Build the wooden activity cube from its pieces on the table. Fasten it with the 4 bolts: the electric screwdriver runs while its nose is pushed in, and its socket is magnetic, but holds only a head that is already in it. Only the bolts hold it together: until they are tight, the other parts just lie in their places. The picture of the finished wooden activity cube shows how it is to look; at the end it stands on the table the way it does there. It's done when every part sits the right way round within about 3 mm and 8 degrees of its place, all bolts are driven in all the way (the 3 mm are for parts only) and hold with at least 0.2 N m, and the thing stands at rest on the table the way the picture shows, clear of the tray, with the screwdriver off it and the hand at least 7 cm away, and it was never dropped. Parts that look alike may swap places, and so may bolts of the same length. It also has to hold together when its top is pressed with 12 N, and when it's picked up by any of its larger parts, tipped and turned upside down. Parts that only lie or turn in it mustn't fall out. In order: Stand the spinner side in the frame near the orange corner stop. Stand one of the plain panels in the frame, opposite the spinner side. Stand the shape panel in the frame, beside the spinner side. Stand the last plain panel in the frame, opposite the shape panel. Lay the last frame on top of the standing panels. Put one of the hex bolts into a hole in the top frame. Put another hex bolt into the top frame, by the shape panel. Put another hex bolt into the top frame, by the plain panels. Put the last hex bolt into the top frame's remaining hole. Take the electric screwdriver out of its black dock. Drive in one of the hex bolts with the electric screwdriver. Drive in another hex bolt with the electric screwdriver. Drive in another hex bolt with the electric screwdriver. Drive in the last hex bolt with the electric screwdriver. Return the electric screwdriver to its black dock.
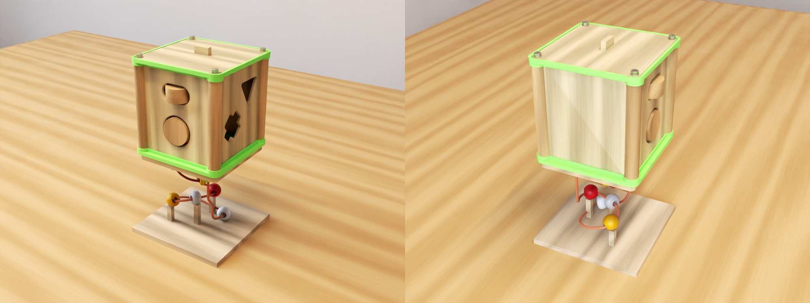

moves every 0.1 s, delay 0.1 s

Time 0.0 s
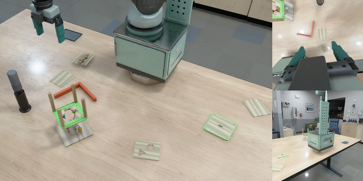C544 R424654479500600500412500548094e481540499

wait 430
R501504504
R503510510
R505519518500499500500
R507528524500497500500
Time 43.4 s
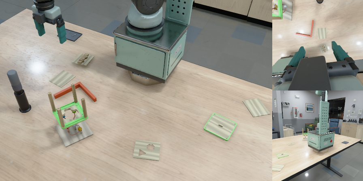C544 R425657482500600500412500548094e480541499

R510534529500496500500
R511537533500495500500
R511538536500495500500
R511537535500495500500
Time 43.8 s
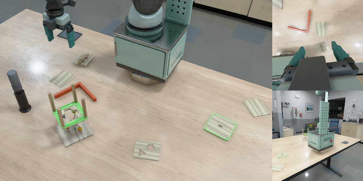C544 R429672495501600500409501542094e473544502

R511536534500495500500
R510534532500496500500
R509534532501496500500
R509535533501495501500
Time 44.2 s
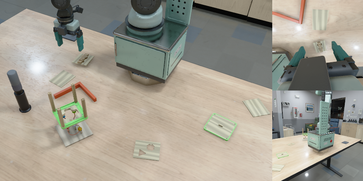C544 R434687509501600499407501536094e461550510

R509535531500496500500
R507532526500498500500
R504525517
R502517509
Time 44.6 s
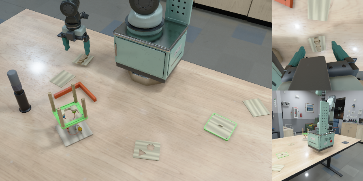C544 R438702521501600500405501531094e449561520

R500510503500499500500
R500504501
hold
hold
hold
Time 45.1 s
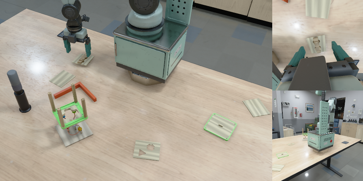C544 R438705523501600500405501530094e445566522

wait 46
R500501499
R500506494
R500511489
R500516487500501500500
R499519487
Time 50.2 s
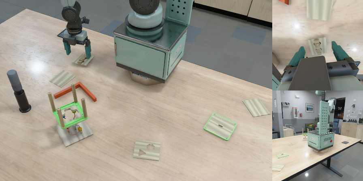C544 R438708520501600500405501530094e443568520

R498517491
R500513495
R501509499
R500506500
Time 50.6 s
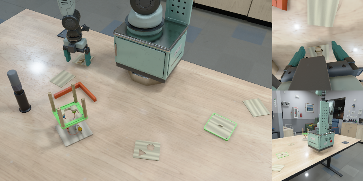C544 R437715516501600500405501531094e438575516

R499505500
R499504500
R500503500
hold
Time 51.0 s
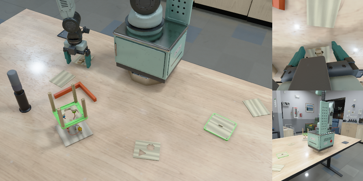C544 R437717516501600500405501531094e436577516

R500500500
R500500500500500500478
hold
hold
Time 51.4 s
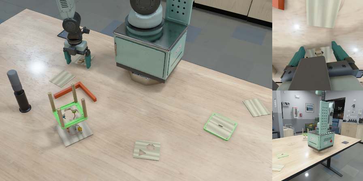C544 R437718516501600500405501531090e436578516

hold
hold
hold
R500500500500500500493
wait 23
R500499500
R500491498
R500483494500499500500
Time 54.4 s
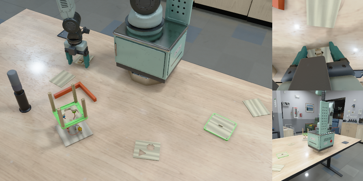C544 R437717516501600500405501531077e436578516

R499480481498495501500
R501481466496490501500
R502483455494485501500
R504486450491480501500
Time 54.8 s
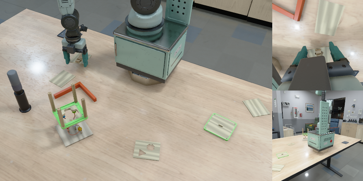C544 R437709506499600496402500521077e441570512

R505488447490478500500
R505488447490478500500
R507487447490478499500
R510487447490478498500
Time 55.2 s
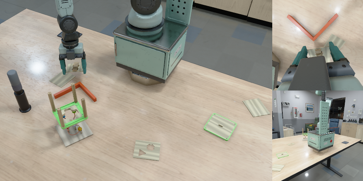C544 R439703483502598482401500489077e444566509

R510487448490478497500
R509487450490479497500
R512487449491479496500
R516489451492479495500
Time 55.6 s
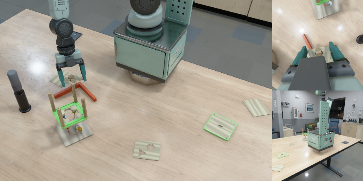C544 R443698461514595471410500457077e443567510

R513505466493483495500
R507523484495488496500
R501528496497494498500
R498523503
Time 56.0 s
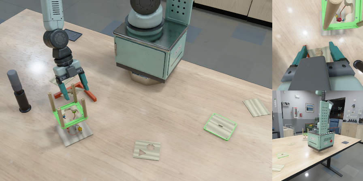C544 R447702448527591468422501437077e436578510

R494514509
R491504511501500501500
R490495511504500503500e508486494
R492489510507500506500
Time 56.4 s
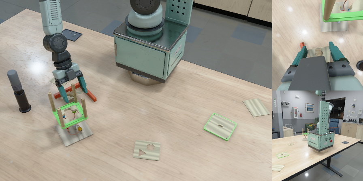C544 R444707452526591469422501437077e433583511

R492487511509500508500
R490488513511500509500
R487489516511500509500
R486491516511500509500
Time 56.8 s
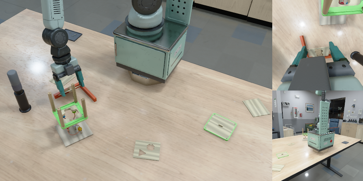C544 R441701456515597481423500437078e441571501

R485495518511501509500
R485498518511500509500
R487500516509500507500
R489502513507500506500
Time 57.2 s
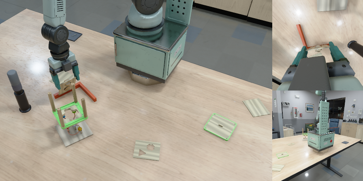C544 R435698463504600496422500437078e449564490

R493502508504500503505
R497503504501500501504
hold
hold
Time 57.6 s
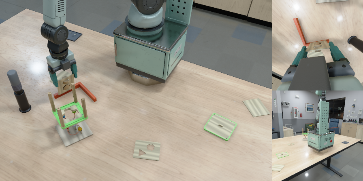C544 R433698466501600500422500437078e452563486

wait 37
R500502500500500500490
R501494500
R502483499501499500500
R502469499501494501500
R501457500502488502500
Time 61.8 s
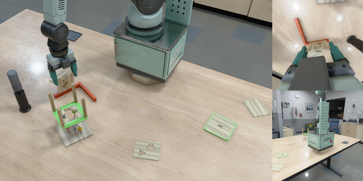C544 R433695466500600500423501436077e454560487

R501453500503481503500
R501451498504475504500
R504450493504472505500
R509452487503472506500
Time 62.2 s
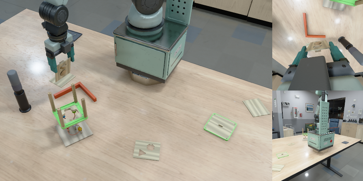C544 R434675465495600504443500418077e468548495

R516454479502472506500
R522459472502472506500
R526466469501472506500
R529472468500472506500
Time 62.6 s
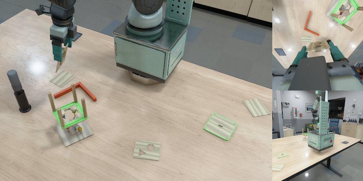C544 R440655457484599503482500402077e486539499

R531475465499472506500
R531476463499473506500
R532478462498473506500
R530485466498474505500
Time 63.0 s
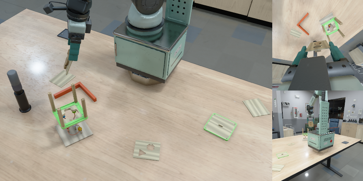C544 R453643442475597494524501403077e500535500

R523500474498481504500
R514514482498488502500
R507518491
R502515497
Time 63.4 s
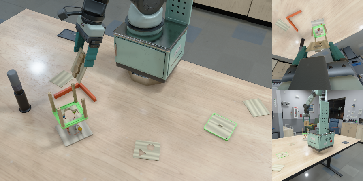C544 R462642430472595484551501414077e501535498

R499511500
R499508500500499500500
R499504500
hold
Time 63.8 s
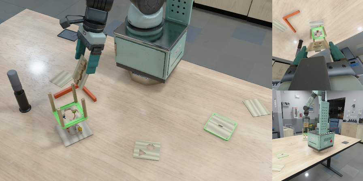C544 R463647429472595483553500415077e497536496

hold
R500500500
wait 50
R500501499
R500503498499501500500
R500504498499501499500
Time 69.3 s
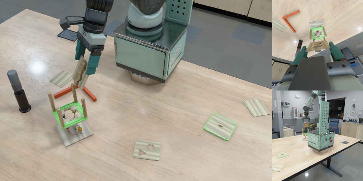C544 R463648429472595483553500415077e497536495

R500505498
R499504498
R499504499
R500503500
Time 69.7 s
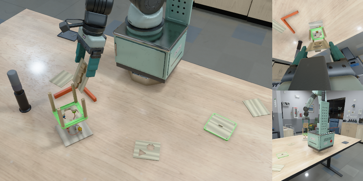C544 R462650428473595483552499415077e495537494

hold
R500500501
R499500501
R499501501
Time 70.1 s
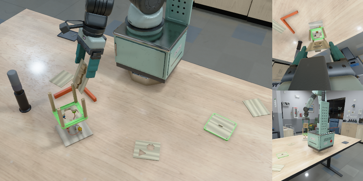C544 R462651428473595483552499415077e494537493

hold
R501500501
R501500501
R501501501
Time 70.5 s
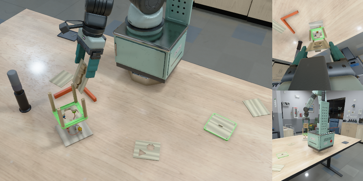C544 R462651429473595483552499415077e494537493

R502501501
hold
R501501500
hold
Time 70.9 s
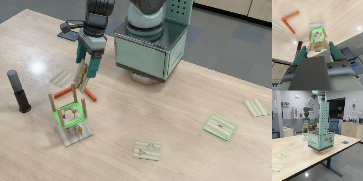C544 R463651429473595483552499415077e495537494

R500500500501500499500
R499500499501500498500
R497499498502499496500
R496499498503498495500
